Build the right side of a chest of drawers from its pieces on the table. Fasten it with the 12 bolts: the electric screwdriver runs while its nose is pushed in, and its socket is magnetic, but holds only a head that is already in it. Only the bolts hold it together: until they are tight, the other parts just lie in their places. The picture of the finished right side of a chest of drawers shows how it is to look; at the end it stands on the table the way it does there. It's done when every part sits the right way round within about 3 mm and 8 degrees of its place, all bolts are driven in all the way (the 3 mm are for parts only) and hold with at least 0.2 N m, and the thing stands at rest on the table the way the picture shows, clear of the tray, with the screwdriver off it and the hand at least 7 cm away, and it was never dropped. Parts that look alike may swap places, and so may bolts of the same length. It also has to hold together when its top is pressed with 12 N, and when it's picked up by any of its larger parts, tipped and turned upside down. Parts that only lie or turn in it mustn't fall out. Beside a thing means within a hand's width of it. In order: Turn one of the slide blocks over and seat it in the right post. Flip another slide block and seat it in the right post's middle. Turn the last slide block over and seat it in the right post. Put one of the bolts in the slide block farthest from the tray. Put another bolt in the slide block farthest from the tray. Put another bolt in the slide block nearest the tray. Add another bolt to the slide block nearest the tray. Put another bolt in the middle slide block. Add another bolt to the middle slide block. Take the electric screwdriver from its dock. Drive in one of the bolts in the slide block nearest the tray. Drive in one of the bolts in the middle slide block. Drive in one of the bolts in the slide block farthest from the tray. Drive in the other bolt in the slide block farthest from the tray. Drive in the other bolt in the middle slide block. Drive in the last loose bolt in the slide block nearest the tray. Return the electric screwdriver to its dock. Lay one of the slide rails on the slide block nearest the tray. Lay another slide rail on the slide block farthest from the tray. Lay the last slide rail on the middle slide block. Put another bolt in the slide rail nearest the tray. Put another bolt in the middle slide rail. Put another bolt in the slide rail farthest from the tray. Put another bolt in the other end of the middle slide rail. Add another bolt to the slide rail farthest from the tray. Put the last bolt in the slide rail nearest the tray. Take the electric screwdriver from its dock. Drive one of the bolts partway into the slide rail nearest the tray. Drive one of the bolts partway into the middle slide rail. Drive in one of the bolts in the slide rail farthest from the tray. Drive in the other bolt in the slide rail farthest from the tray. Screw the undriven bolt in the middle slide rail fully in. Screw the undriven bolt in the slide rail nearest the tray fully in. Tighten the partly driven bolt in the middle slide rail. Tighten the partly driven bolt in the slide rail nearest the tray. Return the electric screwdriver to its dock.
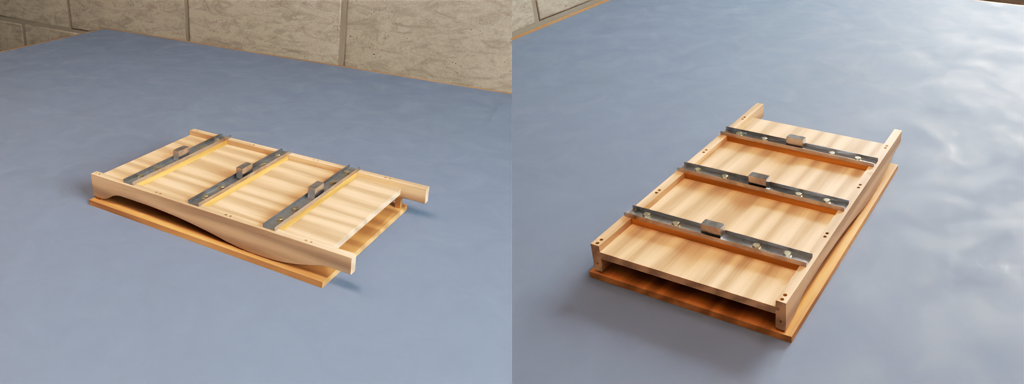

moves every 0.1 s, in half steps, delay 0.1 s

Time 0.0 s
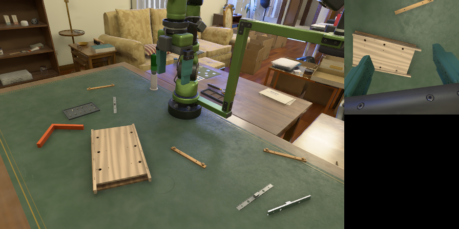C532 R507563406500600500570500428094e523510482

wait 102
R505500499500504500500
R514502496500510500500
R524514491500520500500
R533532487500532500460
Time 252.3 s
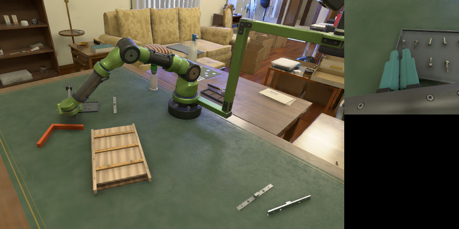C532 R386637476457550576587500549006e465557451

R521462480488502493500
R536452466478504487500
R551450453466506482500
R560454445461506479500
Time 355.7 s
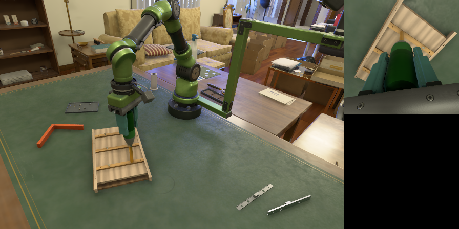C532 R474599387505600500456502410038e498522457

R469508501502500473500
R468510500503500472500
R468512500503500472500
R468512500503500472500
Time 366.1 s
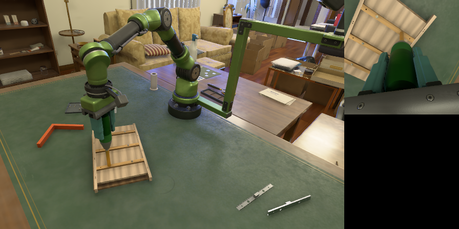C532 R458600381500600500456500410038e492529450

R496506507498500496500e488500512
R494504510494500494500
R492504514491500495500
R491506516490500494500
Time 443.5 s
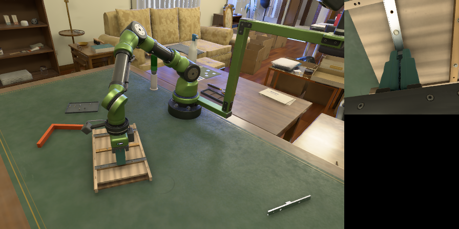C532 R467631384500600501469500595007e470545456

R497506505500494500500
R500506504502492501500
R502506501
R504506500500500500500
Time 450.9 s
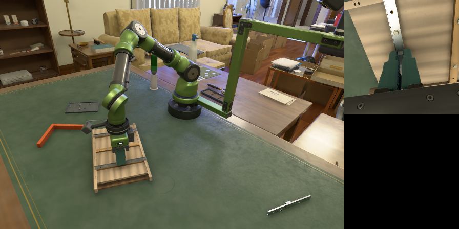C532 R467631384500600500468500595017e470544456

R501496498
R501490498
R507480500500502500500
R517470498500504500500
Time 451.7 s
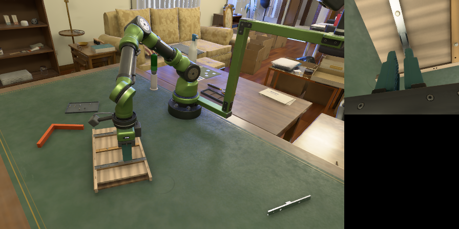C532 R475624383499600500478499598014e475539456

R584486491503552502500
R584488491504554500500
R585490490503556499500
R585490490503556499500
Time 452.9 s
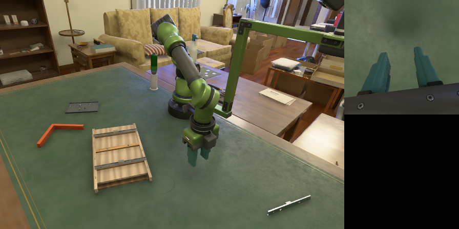C532 R532618376505600509584491554040e500535439

R589498490502554497500
R589498487502554497500e535510479
R589498487500554496500
R589500490500554496500
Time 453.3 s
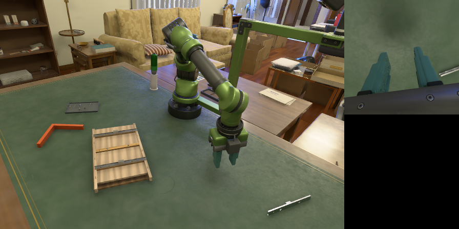C532 R552617374510599508598489515040e509537433

R589502490500556496500
R588502489500556496500
R587500486500554496500
R587500486500554496500
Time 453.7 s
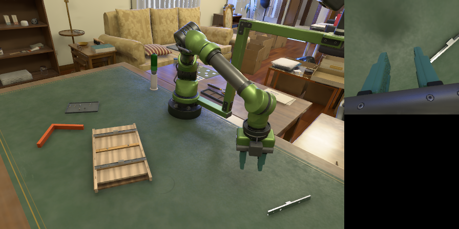C532 R569618372515599504597486479040e519538430

R587500486500554496500
R587500486499556495500
R587500486498556496500e557516494
R584502487498554496500
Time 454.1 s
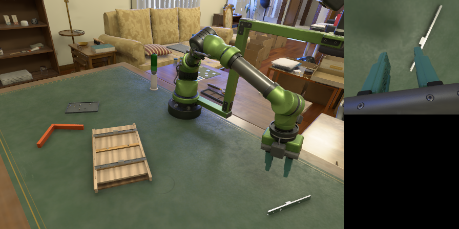C532 R591618369518598496576483437040e532541428

R584502487498550496500e556530491
R582504488498546496500e553540489
R569504489498534496500e546540490
R549502492497520498500e533534491
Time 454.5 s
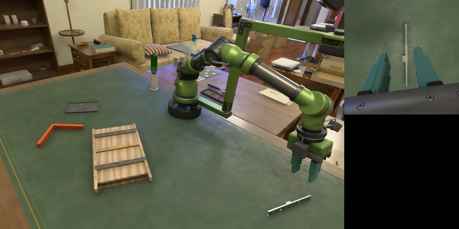C532 R609618366517598488547481414040e545548426

R526502495
R511502497500502500500
hold
R500500500
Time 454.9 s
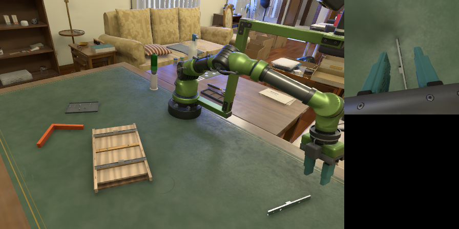C532 R616619365517598486538480410040e550553425

hold
hold
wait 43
R493506496
R483516490502502504488e491518488
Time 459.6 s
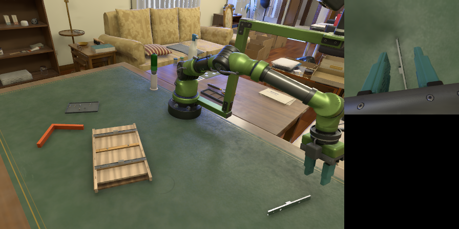C532 R616619365517598486539480410040e550553425

R470532485505502507500e487532479
R458544480506502510500
R451552476506504510500
R453554477506504510500e494538483
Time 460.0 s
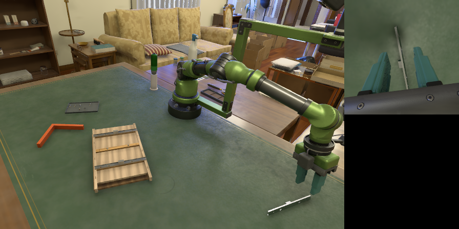C532 R609626361511599489538486409031e548559422

R458552480505502507500
R466546482502500504500
R479536488
R492524493
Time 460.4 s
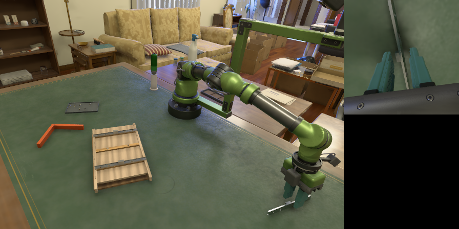C532 R601637357506599492538490408028e546566419

R500514496
R503506495
R502498492
R502494492
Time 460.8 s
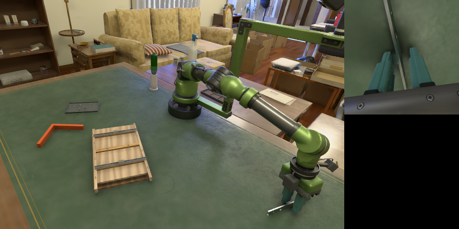C532 R600640355506599492538490408028e547568418

R503494495
R503494495
R502494492
R502494492
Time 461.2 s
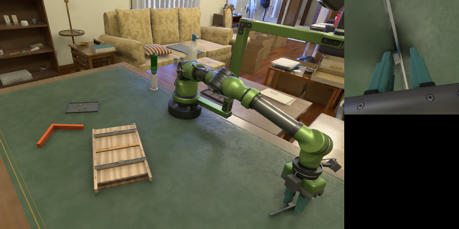C532 R601638354506599492538490408028e549570418

R504496493
R504496493
R502492492
R503486495
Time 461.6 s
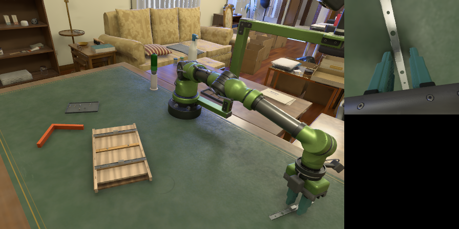C532 R602637352506599492538490408028e551572419

R509468508
R517444522498500496500
R521442528e475448506
R521454528498500496500
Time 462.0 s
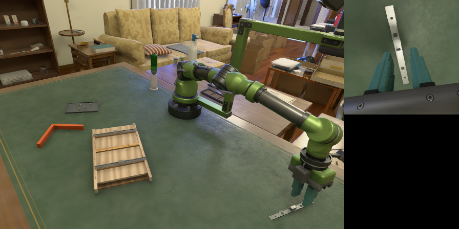C532 R604628355508599490537488408028e551567420

R514474520
R505490507
hold
hold
hold
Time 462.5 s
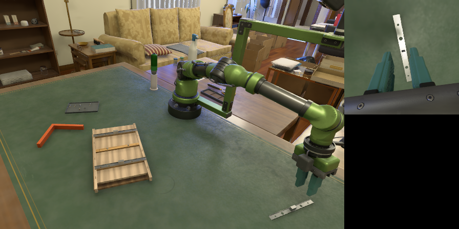C532 R607624358509599490537487408028e549561421

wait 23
R498504499
R496512495502500501500
R489524491504500505492
R481542484506500506500
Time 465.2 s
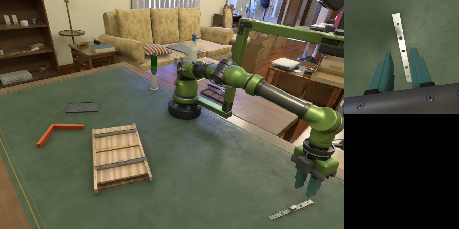C532 R606626358508599491537488408028e549562421

R479550481506500506500
R481548484504500505500
R487540490
R492528493
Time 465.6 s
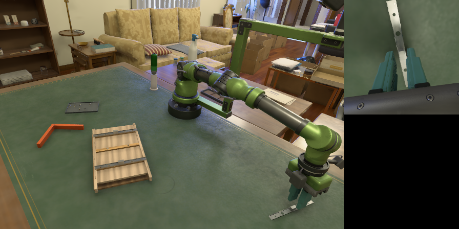C532 R602635354504600495538493408020e553571419

R498518496
R498510499
R500506500
hold
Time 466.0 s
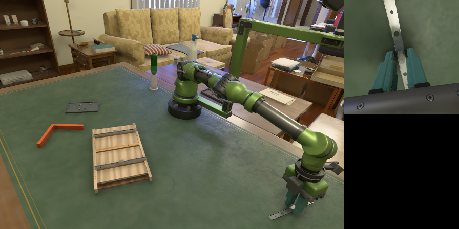C532 R601639354504600494538493408020e553574419

hold
R500500500500500500480
hold
hold
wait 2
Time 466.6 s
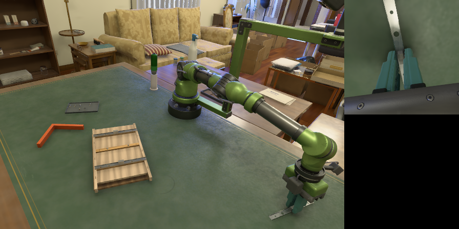C532 R601639354504600494538493408007e553574419

hold
hold
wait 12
R500498500
R498490499
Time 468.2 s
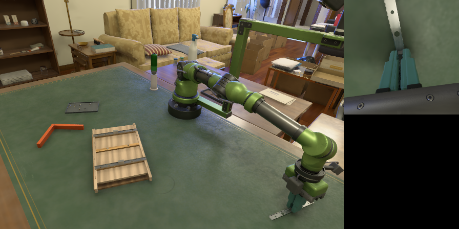C532 R601639354504600494538493408007e553574419

R488478505e477482496
R471466513
R450458522
R426458531502500501500
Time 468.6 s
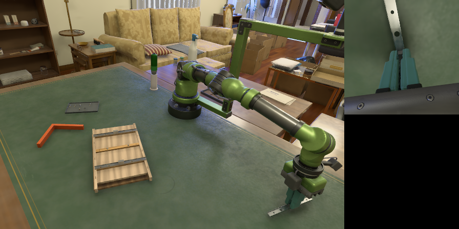C532 R598635355504600494538493408007e547569418

R412462539503502502500
R407466540
R404470541504502500500e408442527
R404474541
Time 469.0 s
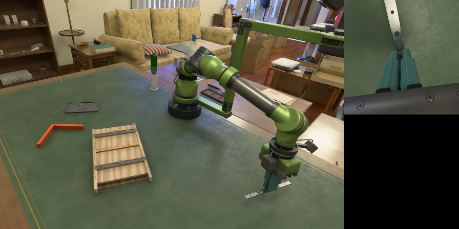C532 R580627362503600494537493407007e527552421

R404478541
R404482541503502502500
R405484539e431466546
R403484538
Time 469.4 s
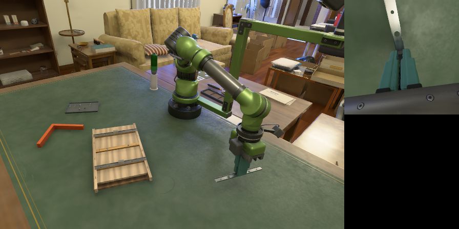C532 R559622371503600496536495407007e509541430

R402486540
R402488540503502499500
R402488540504502500500e449478558
R402490540
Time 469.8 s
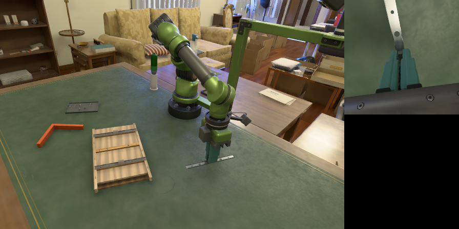C532 R538619380503600497535496406007e495534442

R402494540
R401496542502502501500e462484561
R400496541
R400496541503502502500
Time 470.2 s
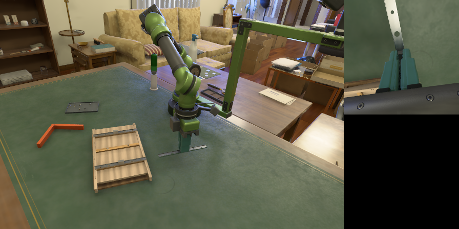C532 R516617389503600498535497406007e486529456

R402498540
R404500541e474498552
R402502540502502501500
R402502540
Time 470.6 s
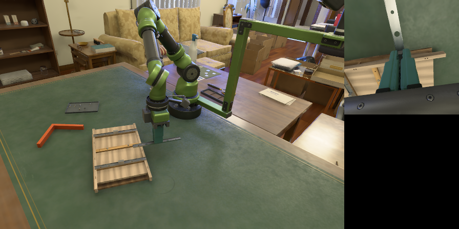C532 R494617398502600499534498406007e480528468

R404504537502502501500
R407510536e476512532
R426512531502500501500
R451508520
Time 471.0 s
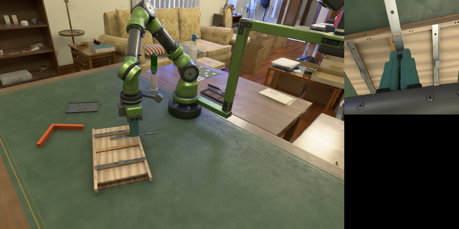C532 R473618407502600500533500405007e475529477

R473504510
R491502504
hold
R500500500
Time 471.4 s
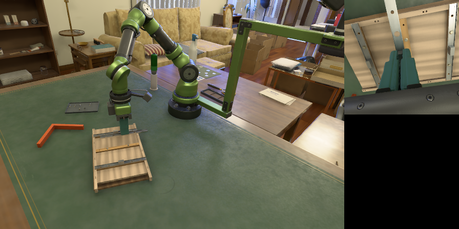C532 R466619409502600501533500405007e474530479

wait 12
R497504498
R494510494
R488518488
R484526484
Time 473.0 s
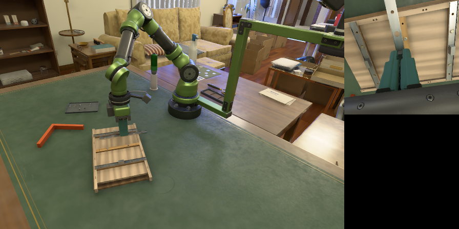C532 R465621409502600501533500405007e473531479

R482528483
R483528485
R489524491
R496518495
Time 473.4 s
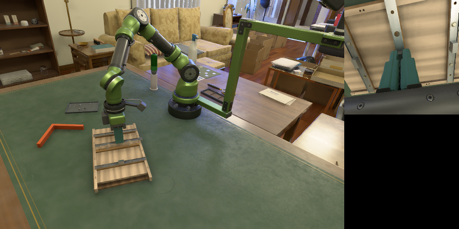C532 R462627405502600501533500405007e470535475

R498512499
R500508500
R500506500
R500506500
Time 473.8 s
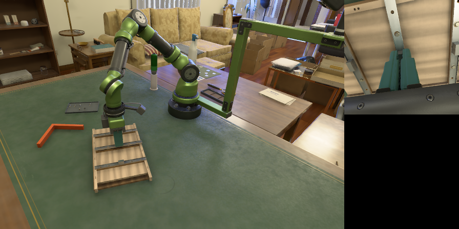C532 R461629405502600501533500405007e469537473

R501506503e494506503
R501504503
R501506503
hold
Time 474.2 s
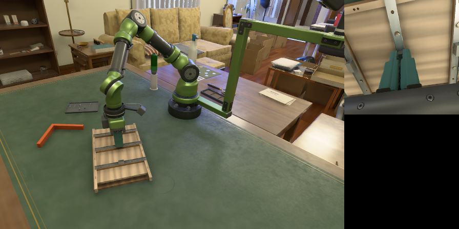C532 R461630405502600500533500405007e468537474

hold
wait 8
R499504502
R497504501
R496506500
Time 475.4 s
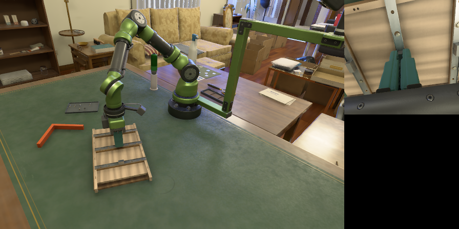C532 R461630405502600500533500405007e468537474

R496506500
R496508500
R497504498
R499504497
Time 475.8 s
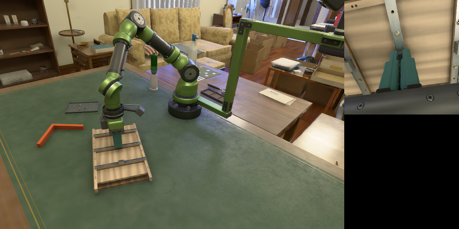C532 R460631405502600501533500405007e467538473

R499506497
R501506498500498500500
R501506503500494500500
R501506505500498500500
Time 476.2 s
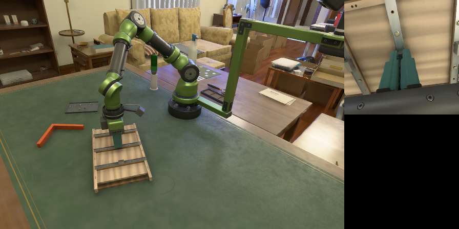C532 R460631405502600501533501406007e467538473

R500506507500504500500
R502506504500508500500
R502504501500508500500
R504504498502502501500
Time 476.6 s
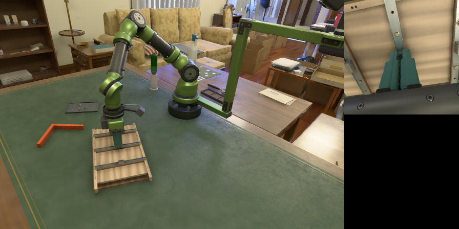C532 R461631405502600500531500405007e467538473

R502504497500496500500
R501504498500494500500
R500504500500494500500
R497504501500498500500
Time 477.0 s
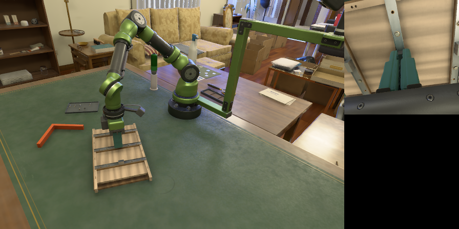C532 R461631405501600501533501406007e468538473

R496504502498502499500
R498504503500506500500
R501504503500508500500
R503504502500502500500
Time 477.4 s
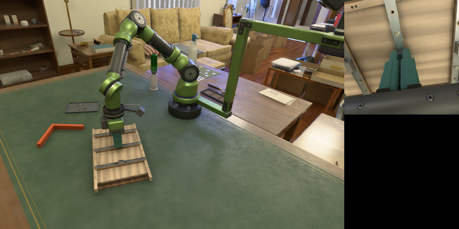C532 R460631405501600501532500405007e468538473

R505504503500498500500
R503504502503494499500
R502504501503494499500
R500504500501500498500
